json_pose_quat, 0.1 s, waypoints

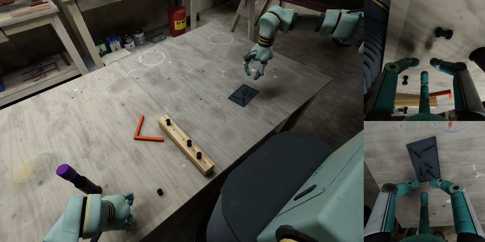R 504 -429 128, 0 1 -100, 82 -58 0, 27, tips 0 -22 146, 19 10 146, -19 11 146. L 376 334 47, 17 -17 -97, 54 84 -5, 27, tips 0 22 146, 19 -10 146, -19 -10 146. Base. Camera 151 245 661, 51 -35 -78, -61 -79 -5
{"right": {"position": [0.504, -0.429, 0.128], "rotation": [0.002, -0.888, -0.459, -0.002], "gripper": 0.027, "thumb": [0.000, -0.022, 0.146], "index": [0.019, 0.010, 0.146], "middle": [-0.019, 0.011, 0.146]}, "left": {"position": [0.376, 0.334, 0.047], "rotation": [0.106, 0.275, 0.954, -0.056], "gripper": 0.027, "thumb": [0.000, 0.022, 0.146], "index": [0.019, -0.010, 0.146], "middle": [-0.019, -0.010, 0.146]}, "base": [0.000, 0.000, 0.000]}

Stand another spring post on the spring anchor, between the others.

{"right": {"rotation": [0.004, -0.890, -0.456, -0.003], "gripper": 0.028, "index": [0.019, 0.011, 0.146]}, "left": {"position": [0.389, 0.383, 0.046], "rotation": [0.031, 0.516, 0.856, -0.010], "gripper": 0.028, "index": [0.019, -0.011, 0.146], "middle": [-0.019, -0.011, 0.146]}}
